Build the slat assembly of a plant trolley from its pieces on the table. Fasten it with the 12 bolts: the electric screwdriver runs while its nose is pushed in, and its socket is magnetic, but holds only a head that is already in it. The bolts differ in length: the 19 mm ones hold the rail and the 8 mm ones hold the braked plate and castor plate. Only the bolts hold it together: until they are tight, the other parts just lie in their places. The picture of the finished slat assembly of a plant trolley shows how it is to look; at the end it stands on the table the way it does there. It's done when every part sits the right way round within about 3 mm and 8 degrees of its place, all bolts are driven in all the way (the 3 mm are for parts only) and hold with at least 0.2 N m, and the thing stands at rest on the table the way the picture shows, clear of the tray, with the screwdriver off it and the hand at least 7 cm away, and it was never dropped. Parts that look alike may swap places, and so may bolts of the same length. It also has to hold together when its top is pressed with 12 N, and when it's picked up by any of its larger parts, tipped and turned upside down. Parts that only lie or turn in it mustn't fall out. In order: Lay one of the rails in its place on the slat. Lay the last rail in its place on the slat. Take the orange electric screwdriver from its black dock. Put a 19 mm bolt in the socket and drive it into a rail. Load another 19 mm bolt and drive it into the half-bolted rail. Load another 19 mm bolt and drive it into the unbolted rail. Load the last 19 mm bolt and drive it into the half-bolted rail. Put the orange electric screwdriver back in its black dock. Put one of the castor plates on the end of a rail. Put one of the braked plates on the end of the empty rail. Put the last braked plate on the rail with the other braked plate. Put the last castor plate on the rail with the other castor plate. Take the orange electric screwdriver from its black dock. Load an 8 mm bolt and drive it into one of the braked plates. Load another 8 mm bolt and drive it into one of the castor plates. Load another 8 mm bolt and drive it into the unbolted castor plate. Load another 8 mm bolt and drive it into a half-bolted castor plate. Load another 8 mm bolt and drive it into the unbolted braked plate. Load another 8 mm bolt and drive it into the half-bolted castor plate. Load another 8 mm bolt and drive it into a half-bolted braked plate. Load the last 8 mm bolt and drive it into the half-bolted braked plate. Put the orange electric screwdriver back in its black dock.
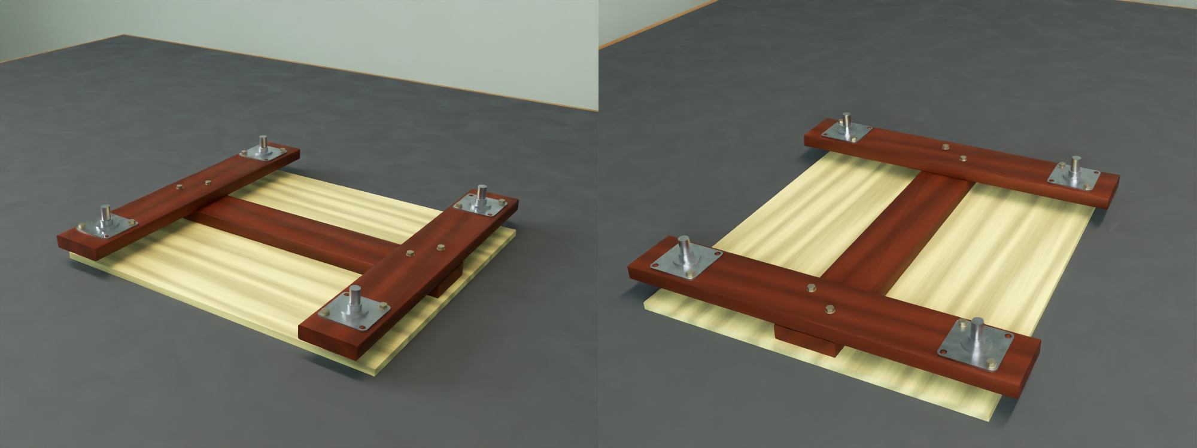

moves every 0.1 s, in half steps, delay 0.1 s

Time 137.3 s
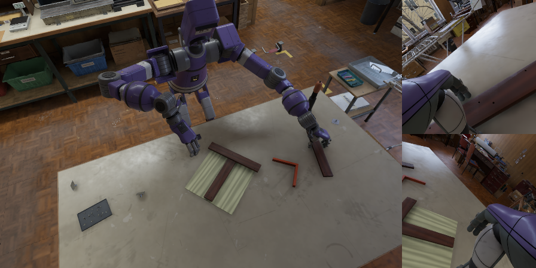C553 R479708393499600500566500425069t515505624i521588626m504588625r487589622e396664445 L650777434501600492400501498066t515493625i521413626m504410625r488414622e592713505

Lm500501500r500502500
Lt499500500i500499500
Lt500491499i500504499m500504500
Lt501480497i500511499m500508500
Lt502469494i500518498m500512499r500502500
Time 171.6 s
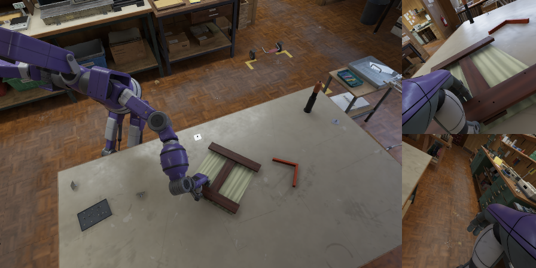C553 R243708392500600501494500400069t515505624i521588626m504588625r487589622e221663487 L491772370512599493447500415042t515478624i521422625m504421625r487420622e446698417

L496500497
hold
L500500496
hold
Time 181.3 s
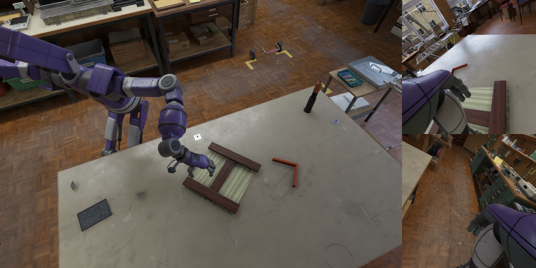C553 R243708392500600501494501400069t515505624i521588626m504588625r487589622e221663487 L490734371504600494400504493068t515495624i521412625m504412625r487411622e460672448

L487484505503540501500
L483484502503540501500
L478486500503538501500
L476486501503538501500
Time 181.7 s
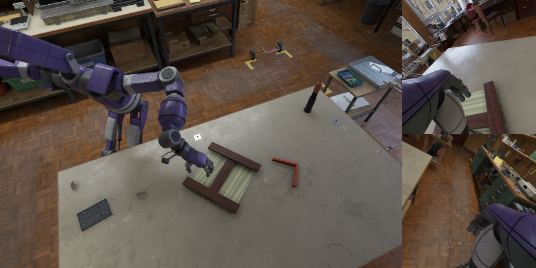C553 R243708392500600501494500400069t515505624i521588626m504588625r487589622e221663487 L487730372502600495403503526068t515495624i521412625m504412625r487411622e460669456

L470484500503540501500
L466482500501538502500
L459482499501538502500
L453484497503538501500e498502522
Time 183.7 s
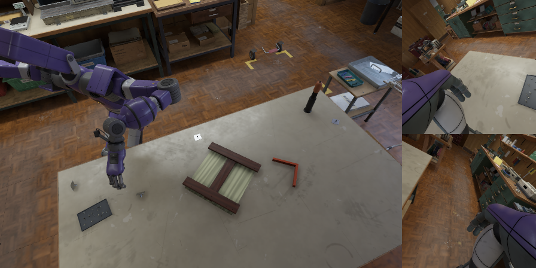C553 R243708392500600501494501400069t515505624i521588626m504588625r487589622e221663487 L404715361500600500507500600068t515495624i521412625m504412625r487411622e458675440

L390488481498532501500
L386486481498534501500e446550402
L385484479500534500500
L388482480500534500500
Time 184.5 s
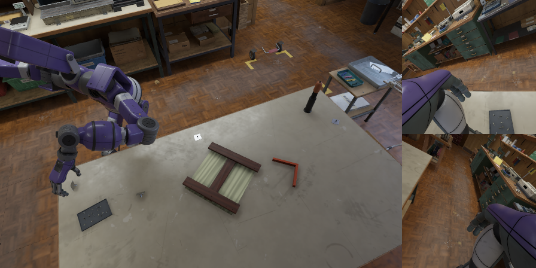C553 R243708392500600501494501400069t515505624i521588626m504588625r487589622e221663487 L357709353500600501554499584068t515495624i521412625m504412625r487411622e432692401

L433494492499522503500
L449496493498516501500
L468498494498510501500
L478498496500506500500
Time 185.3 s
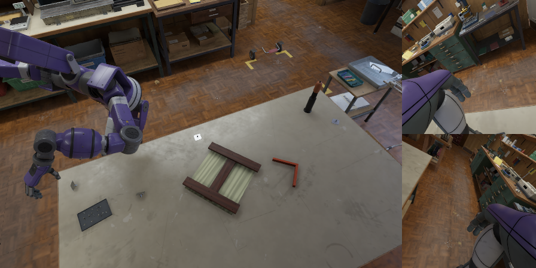C553 R243708392500600501494500400069t515505624i521588626m504588625r487589622e221663487 L339707350500600500569500572068t515495624i521412625m504412625r487411622e417694392

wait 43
B500501501
B499503504
B498506509
B497509514
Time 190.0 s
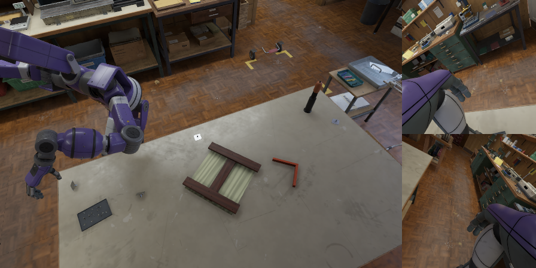C553 R244708391500600500495500400069t515505624i521588626m504588625r487589622e222663487 L340707350500600500569500573068t515495624i521412625m504412625r487411622e418694392

B496512519
B495516524
B494519529
B492522533
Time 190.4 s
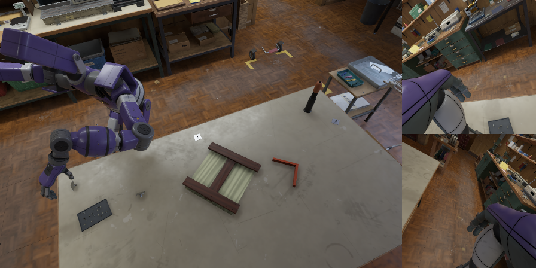C553 R257708384500600501501501400069t515505624i521588626m504588625r487589622e228663480 L356707349500600500564500577068t515495624i521412625m504412625r487411622e429694396

B491525537
B490527541
B490529545
B489531548
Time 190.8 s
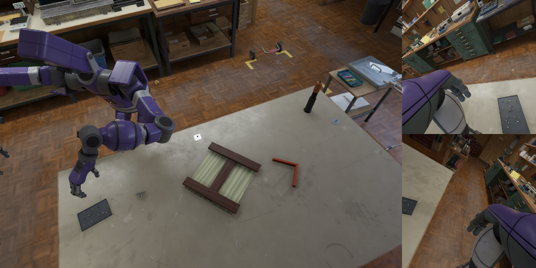C553 R282708374500600501513501401069t515505624i521588626m504588625r487589622e241663466 L384707351500600500555500584068t515495624i521412625m504412625r487411622e451694405

B488533550
B487535554
B487536557
B486537557
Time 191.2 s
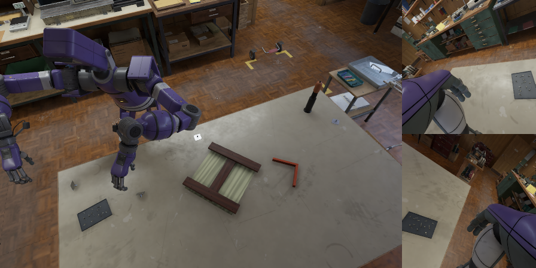C553 R318708365499600501528501404069t515505624i521588626m504588625r487589622e262663450 L422707358500600500541500591068t515495624i521412625m504412625r487411622e479694421

B486538559
B485539560
B486539560
B485540560
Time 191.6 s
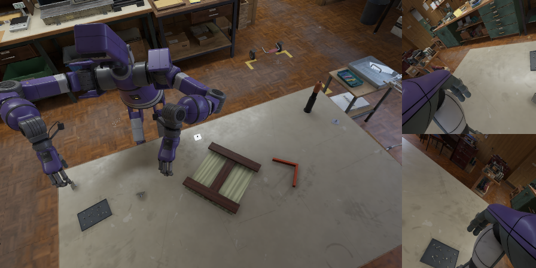C553 R359708362499600500544501410069t515505624i521588626m504588625r487589622e289663436 L463707373500600500524500597068t515495624i521412625m504412625r487411622e507694445

B486538559
B486537558
B486537557
B486537556
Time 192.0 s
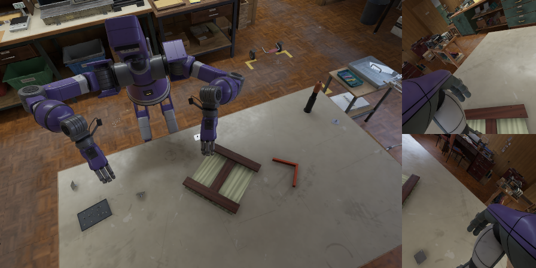C553 R401708366499600500559501420069t515505624i521588626m504588625r487589622e319663426 L501707395500600500507500600068t515495624i521412625m504412625r487411622e532694474

B487536555
B488533552
B489531548
B490530546
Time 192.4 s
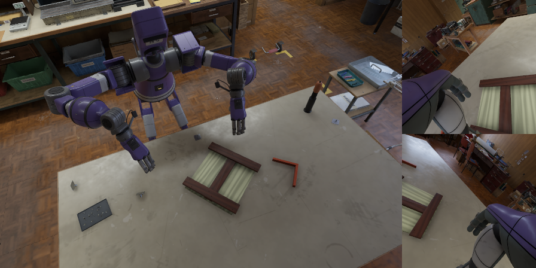C553 R437708376499600500572501430069t515505624i521588626m504588625r487589622e347663422 L532707421500600500491500600068t515495624i521412625m504412625r487411622e550694504

B491527542
B491525539
B492523535
B493520530
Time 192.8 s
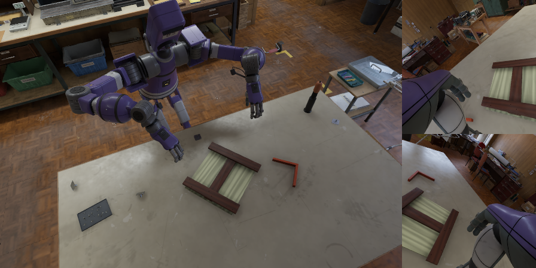C553 R464708388499600500580501439069t515505624i521588626m504588625r487589622e370663422 L552707444500600500479500598068t515495624i521412625m504412625r487411622e560694530

B494517526
B495514521
B497511516
B498507510
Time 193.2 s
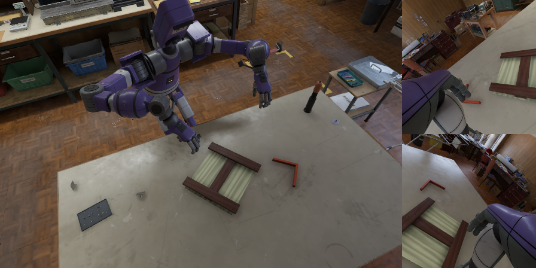C553 R479708396499600500584501445069t515505624i521588626m504588625r487589622e384663424 L562707459500600500472500596068t515495624i521412625m504412625r487411622e565694546

B499504506
hold
hold
hold
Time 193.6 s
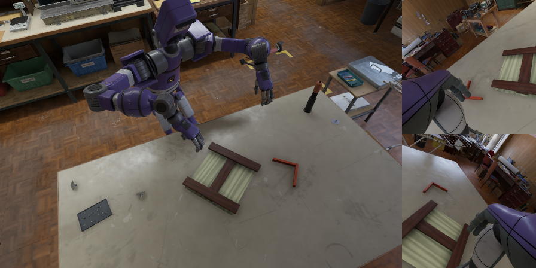C553 R482708398499600500585501447069t515505624i521588626m504588625r487589622e387663425 L565707462500600500470500595068t515495624i521412625m504412625r487411622e566694551

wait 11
Lt501499500
Lt520488501i500502497m500501499r500500499
Lt544467494i501507491m501502495r500502497
Lt553442477i502505486m501501492r500505493
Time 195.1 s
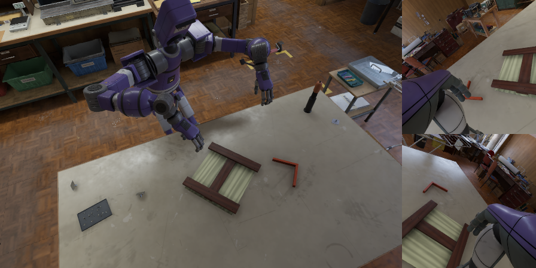C553 R482708398499600500585500447069t515505624i521588626m504588625r487589622e387663425 L565707462500600500470500595065t520493625i521413625m504412625r487411622e566694551

Lt532427459i502508484m501502488r500508488
Lt509441462i501501489m500500492r500507488
Lt495465474m500501495r499502493
Lt493486491i500498498m500501498r499501496
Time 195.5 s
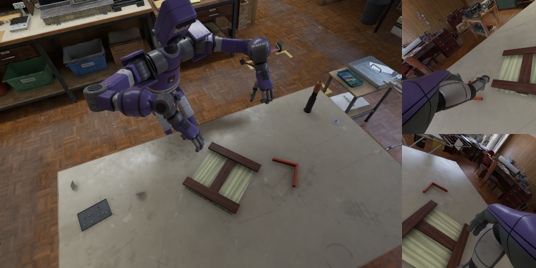C553 R482708398499600500585500447069t515505624i521588626m504588625r487589622e387663425 L565707462500600500470500595000t574428596i523422609m505415615r487419612e566694551

Lt495495497i500499499
Lt496498500
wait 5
L503500501
L509502504503500496500
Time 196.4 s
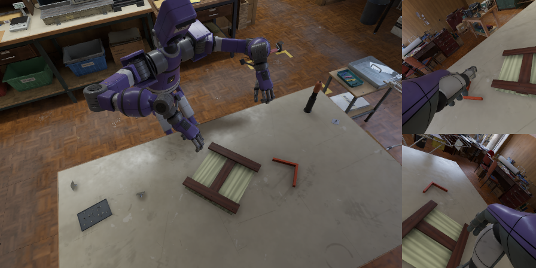C553 R482708398499600500585500447069t515505624i521588626m504588625r487589622e387663425 L565707462500600500470500595000t564405580i523420605m505416611r486421606e566694551

L518504509504500491500
L530506514505500484500
L542508521508500477500
L555510527512500471500
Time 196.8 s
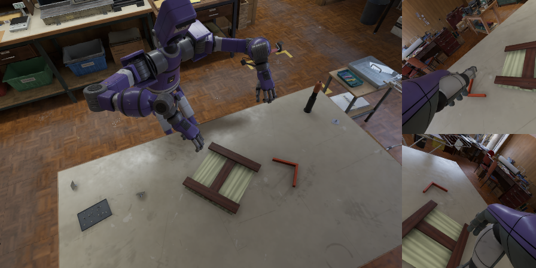C553 R482708398499600500585500447069t515505624i521588626m504588625r487589622e387663425 L569708463506600502470499595000t564405580i523420605m505416611r486421606e566693552

L564512532514500466500
L570512533514500463500
L570514533513500464500
L571514533513498464500
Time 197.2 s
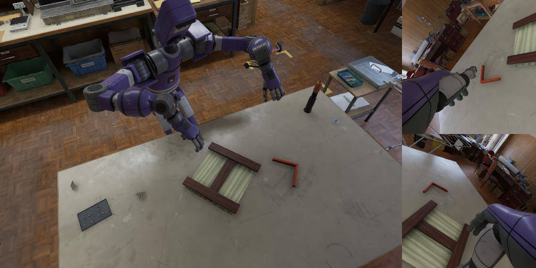C553 R482708398499600500585500447069t515505624i521588626m504588625r487589622e387663425 L582710470529595512470498595000t564405580i523420605m505416611r486421606e566692556

L570514533515498465500
L572514534515500465500
L571516533514500463500e498498526
L572516530513500464500
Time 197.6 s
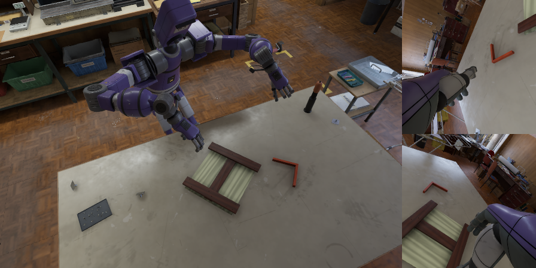C553 R482708398499600500585500447069t515505624i521588626m504588625r487589622e387663425 L597712476549585520468496595000t564405580i523420605m505416611r486421606e566693561

L569516527514500466500
L570518531514500463500
L571520533514500463500
L572524534514500466500
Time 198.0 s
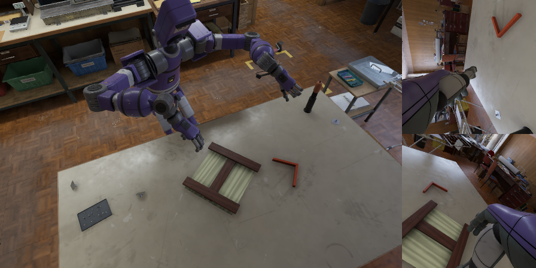C553 R482708398499600500585500447069t515505624i521588626m504588625r487589622e387663425 L615715484572563529467495594000t564405580i523420605m505416611r486421606e565694566

L573534536514500466500
L571548533513500468500
L562562528509500475500
L547568520507500483500
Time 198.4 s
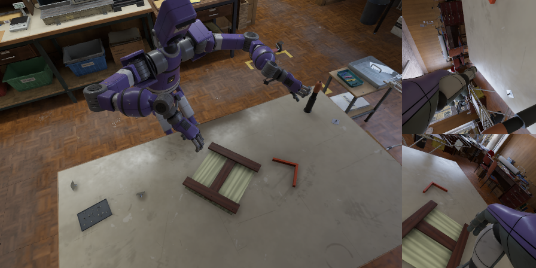C553 R482708398499600500585500447069t515505624i521588626m504588625r487589622e387663425 L631722492584541535465494593000t564405580i523420605m505416611r486421606e564697570

L531564515503502489500e497516499
L518554509
L512540505499500498500
L505528502
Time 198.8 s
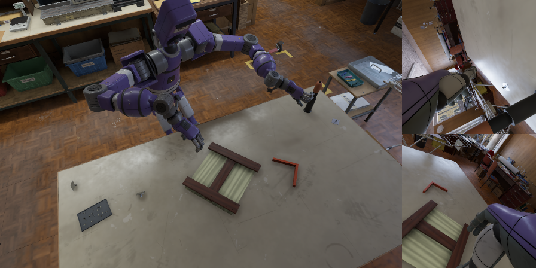C553 R482708398499600500585500447069t515505624i521588626m504588625r487589622e387663425 L639734495588532535465494593000t564405580i523420605m505416611r486421606e563701570

L504516503
hold
L500502500
hold
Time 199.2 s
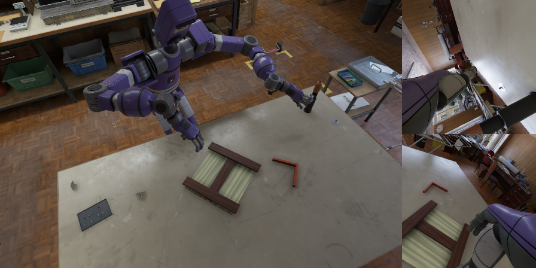C553 R482708398499600500585500447069t515505624i521588626m504588625r487589622e387663425 L640739496588532536464494593000t564405580i523420605m505416611r486421606e563703569

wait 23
L504502500
L513504502
L529506507
L546510514
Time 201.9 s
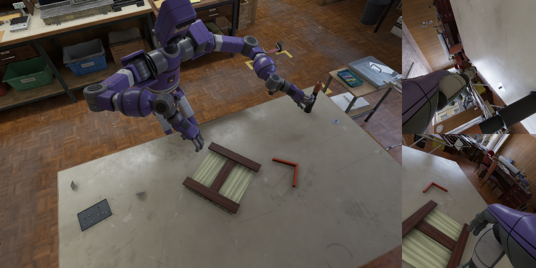C553 R482708398499600500585500447069t515505624i521588626m504588625r487589622e387663425 L642739496588532536464494593000t564405580i523420605m505416611r486421606e563703569

L556512520
L559510526
L553506528
L547502534
